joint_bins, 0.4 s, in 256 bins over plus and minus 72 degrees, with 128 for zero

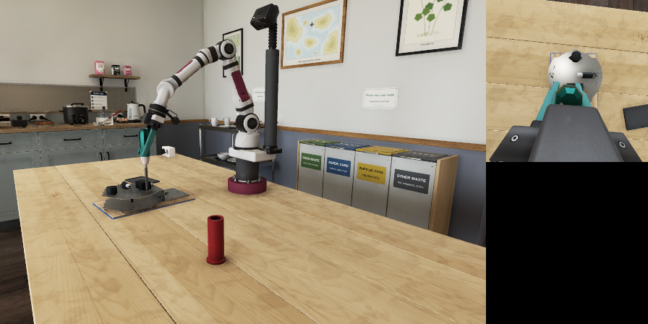R joints 10 14 115 1 31 -25, 432 -57 199, 41 0 -91, 0 -100 0, 31. Camera 809 1027 377, -60 -78 -19, -80 61 1

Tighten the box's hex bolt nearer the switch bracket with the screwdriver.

128 128 128 129 127 128 1
